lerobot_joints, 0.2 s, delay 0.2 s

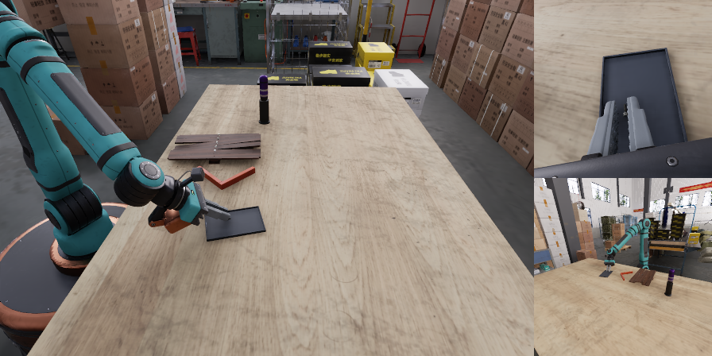R joints 42 -4 132 69 42 75, 567 -276 28, 75 16 -65, 21 -98 0, 12. Base. Camera 601 -898 572, 10 81 -58, 99 -14 -1
{"j1.pos": 42.4, "j2.pos": -4.3, "j3.pos": 132.4, "j4.pos": 69.3, "j5.pos": 42.1, "j6.pos": 74.5, "grip.pos": 11, "forward.pos": 0.0, "left.pos": 0.0, "turn_left.pos": 0.0}

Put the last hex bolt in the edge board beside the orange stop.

{"j1.pos": 42.6, "j2.pos": -3.8, "j3.pos": 133.0, "j4.pos": 70.4, "j5.pos": 41.9, "j6.pos": 72.8, "grip.pos": 11, "forward.pos": 0.2, "left.pos": -0.1, "turn_left.pos": 0.0}
